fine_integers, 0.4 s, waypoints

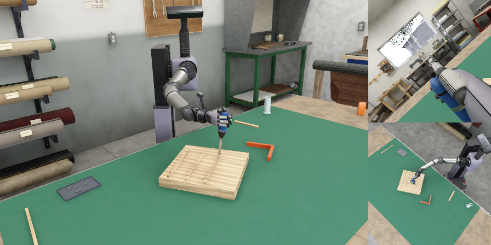R 320 -773 241, 99 16 4, 16 -99 -5, 0, tips 57 79 67, 19 51 80, 4 45 78, -10 48 77. Base. Camera 250 -1897 654, -11 92 -37, 99 10 -4
31957,-77254,24051,-20749,-1107,-21534,0,5657,7919,6671,1894,5127,7995,413,4527,7822,-1008,4825,7681,0,0,0

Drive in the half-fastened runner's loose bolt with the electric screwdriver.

32016,-76978,24027,-20784,-1097,-21529,0,5411,8027,6650,1862,4927,7708,443,4460,7481,-1008,4812,7521,9,-15,-1
